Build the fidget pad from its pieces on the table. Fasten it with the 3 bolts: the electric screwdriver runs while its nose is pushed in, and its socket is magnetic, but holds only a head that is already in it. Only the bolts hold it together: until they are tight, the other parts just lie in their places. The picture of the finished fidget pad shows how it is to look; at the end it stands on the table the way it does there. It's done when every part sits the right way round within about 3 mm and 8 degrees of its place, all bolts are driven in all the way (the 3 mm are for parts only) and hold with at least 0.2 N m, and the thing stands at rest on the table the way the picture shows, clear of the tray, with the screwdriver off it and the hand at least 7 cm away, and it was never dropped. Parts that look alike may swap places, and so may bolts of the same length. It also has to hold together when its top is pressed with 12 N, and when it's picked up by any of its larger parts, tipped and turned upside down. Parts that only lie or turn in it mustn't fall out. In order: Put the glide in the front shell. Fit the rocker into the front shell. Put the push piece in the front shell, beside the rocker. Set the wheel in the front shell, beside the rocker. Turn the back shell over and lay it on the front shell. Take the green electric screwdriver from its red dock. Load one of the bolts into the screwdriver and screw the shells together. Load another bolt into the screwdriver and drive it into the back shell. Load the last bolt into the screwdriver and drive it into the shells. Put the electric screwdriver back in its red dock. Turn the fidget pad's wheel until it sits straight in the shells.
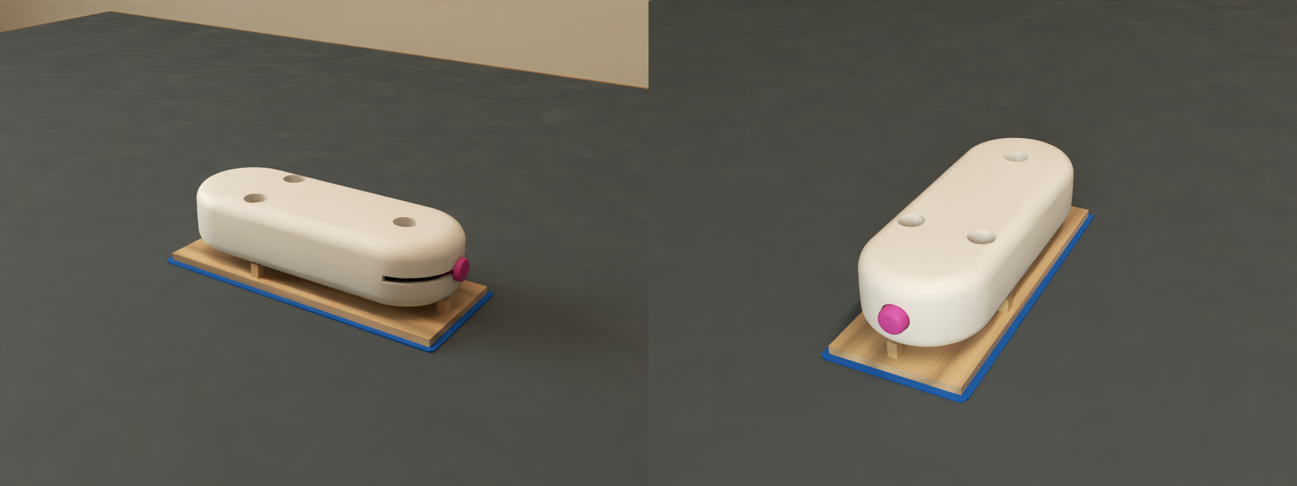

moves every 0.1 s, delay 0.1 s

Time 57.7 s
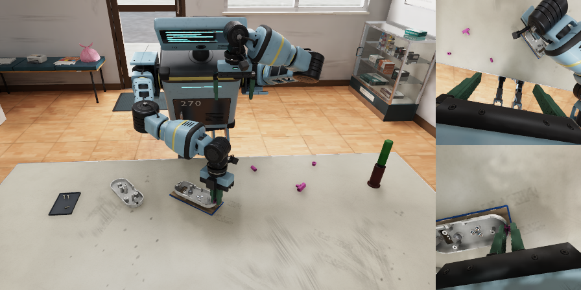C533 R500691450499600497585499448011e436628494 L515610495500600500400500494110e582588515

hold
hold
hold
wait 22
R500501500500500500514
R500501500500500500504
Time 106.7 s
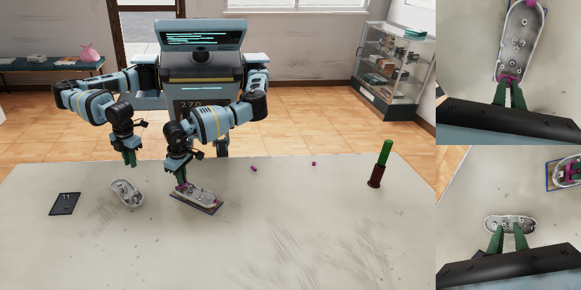C533 R421670476502600501585499448021e356618520 L468684470505600507449509414010e534618500

hold
L500502500
hold
L500500500
hold
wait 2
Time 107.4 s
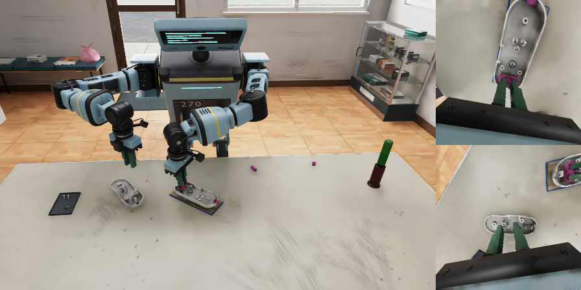C533 R421670476502600501585499448021e356617520 L468685470505600507449509414010e534619500

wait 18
L500501500
L500502500
L500504501
L500506501
L500506500
L500505499
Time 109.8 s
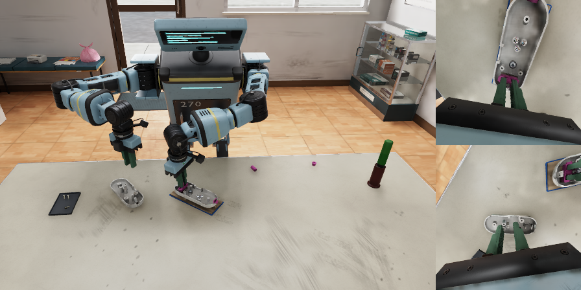C533 R421670476502600501585499448021e356617521 L468687470505600507449509414010e534620500

L500505500
L500506500
L500505500
L500504499
L500503500
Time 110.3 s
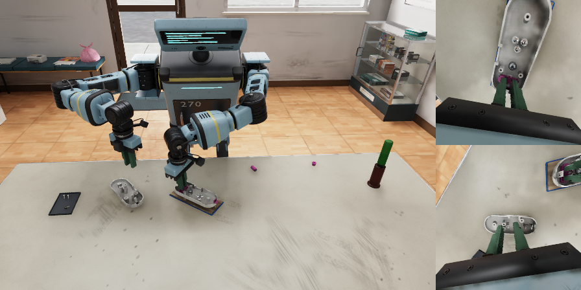C533 R421670476502600501585499448021e356617521 L468690470505600507449509414010e534621500

L500503500
L500500500
hold
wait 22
L500500500500500500515
L500500500500500500507
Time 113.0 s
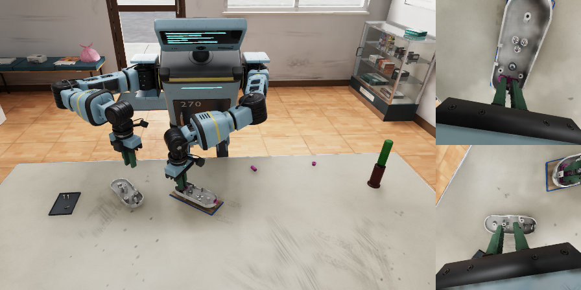C533 R421670476502600501585499448021e356617520 L468690470505600507449509414010e534622500

hold
hold
hold
hold
L501500500
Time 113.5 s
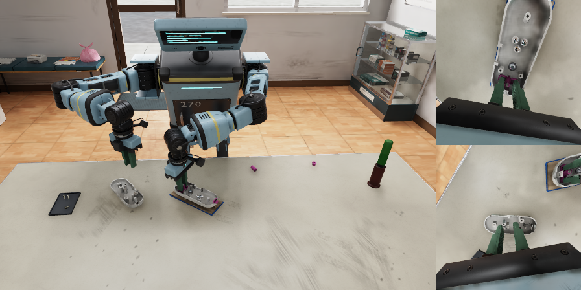C533 R421670476502600501585499448021e356617520 L468690470505600507449509414017e534622500

L501500501
L502499503
L502499503
L502499502
L501500501
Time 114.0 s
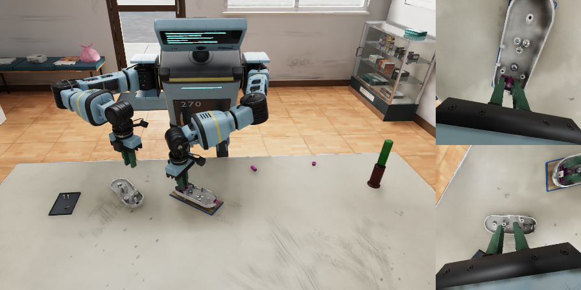C533 R421670476502600501585499448021e356617520 L469690471505600507449509414017e535622500

hold
L499500500
L499500499
L498500498
L498500498
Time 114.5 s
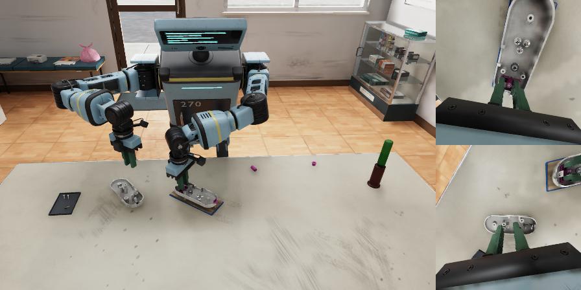C533 R421670476502600501585499448021e356617521 L469690471505600507449509414017e535622500

hold
hold
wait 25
L500500499
L499500499500500500482
hold
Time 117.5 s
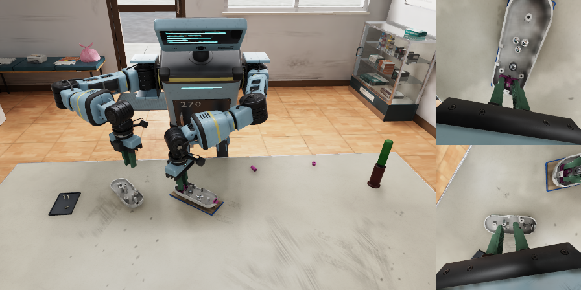C533 R421670476502600501585499448021e356617520 L469690470505600507449509414017e534622500

hold
hold
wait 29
L500498500
L500494500
L500488500
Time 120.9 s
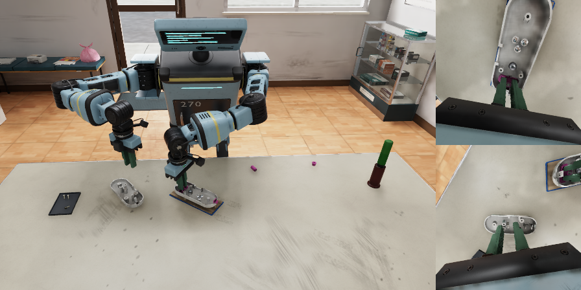C533 R421670476502600501585499448021e356617520 L468690470505600507449509414010e534622500

L500481500500502500500
L500478500501507501500
L500480500501514501500
L500484500501520501500
L499487500501524502500e500492500
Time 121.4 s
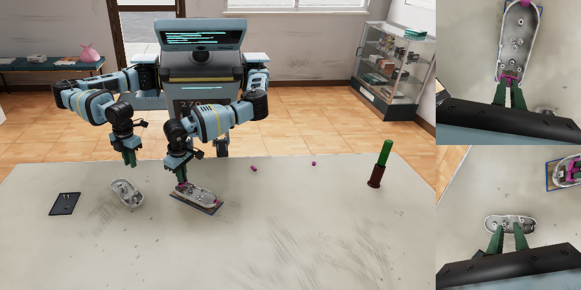C533 R421670476502600501585499448021e356617521 L468681470504600508440509420010e535617500

L500490501501527502500
L500492500501528502500
L500491500501528502500
L500493500501527502500
L501494500501527502500e499496501
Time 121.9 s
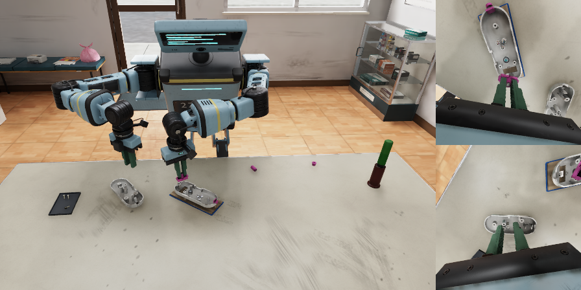C533 R421669476502600501585499448021e356618520 L468675470505600507409507458010e535615500

L501495500502528501500
L500495500501528502500
L499498501501528502500
L500495499501527502500
L500496499501527502500
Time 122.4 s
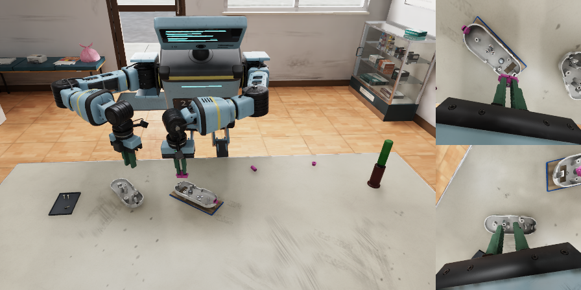C533 R421670476502600502585499448021e356617521 L468672470505600507400504508010e535614500

L500498499501527502500
L500499500501528502500e499498500
Re500504500 L500499500501528501500
L500499500501528502500
L500500501501527502500
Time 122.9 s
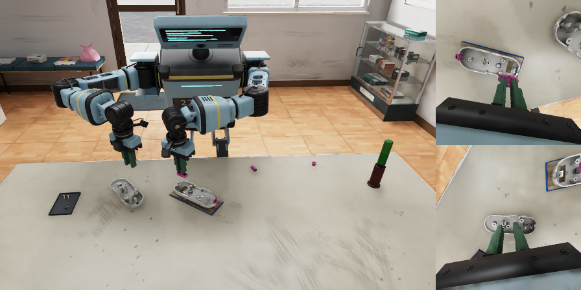C533 R421669476502600501585499448021e356617521 L469671470505600506418501557010e535614500

L500499501501527502500
L500501500501528502500
L500502499501528502500
L500502499501528501500e500500499
Re500500500 L500503500501528501500
